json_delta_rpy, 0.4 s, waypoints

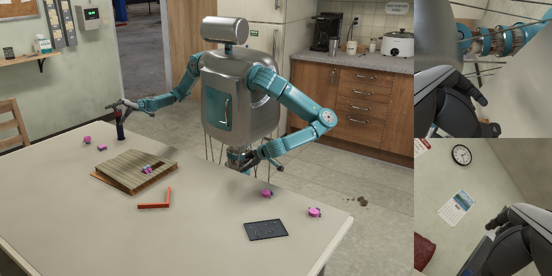R 538 -336 254, 88 1 -48, 48 -1 88, 72, tips 15 -12 123, 15 105 124, 6 44 74. L 220 270 108, 54 -45 -71, 64 77 0, 20, tips 15 -23 124, 15 -71 125, 6 -43 74. Base. Camera 1146 1275 899, -54 -73 -43, -80 60 -3

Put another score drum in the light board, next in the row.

{"right": {"position": {"x": -1.2, "y": 4.9, "z": 2.2}, "rotation": {"roll": -0.3, "pitch": -0.1, "yaw": 0.1}, "thumb": {"thumb_x": -0.1, "thumb_y": 0.4, "thumb_z": 0.1}, "index": {"index_x": 0.4, "index_y": 0.2, "index_z": 0.5}, "middle": {"middle_x": 0.4, "middle_y": -0.2, "middle_z": -0.4}}, "left": {"position": {"x": -0.7, "y": 4.2, "z": -1.3}, "rotation": {"roll": -0.2, "pitch": 0.1, "yaw": 0.1}, "thumb": {"thumb_x": 0.1, "thumb_y": 0.3, "thumb_z": 0.0}, "index": {"index_x": 0.0, "index_y": -0.1, "index_z": 0.0}, "middle": {"middle_x": 0.0, "middle_y": 0.0, "middle_z": 0.1}}, "base": {"forward": -17.6, "left": 85.1, "turn_left": 9.3}}
